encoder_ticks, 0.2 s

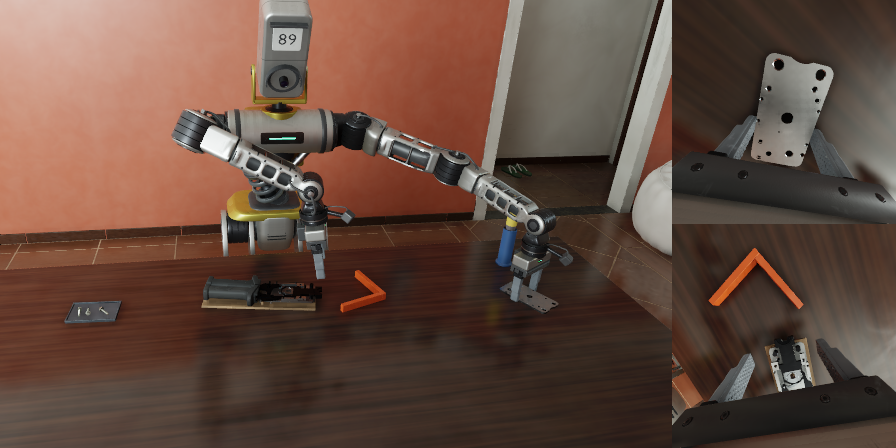R joints 110 4 -118 95 109 -55 2, 398 60 112, 2 15 -99, 98 -19 -1, 86. L joints 67 58 -74 31 87 -78 -1, 451 615 13, 0 0 -100, 46 -89 0, 75. Torso joints 355. Base. Camera 1597 -203 823, -87 22 -44, 22 98 5
3294,2098,709,3128,3293,1424,2075,86,2808,2708,1205,2406,3035,1164,2039,75,355,0,0,2048

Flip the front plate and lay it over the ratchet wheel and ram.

3263,2150,736,3121,3294,1471,2042,94,2840,2716,1221,2398,3043,1112,1993,65,355,0,0,2048
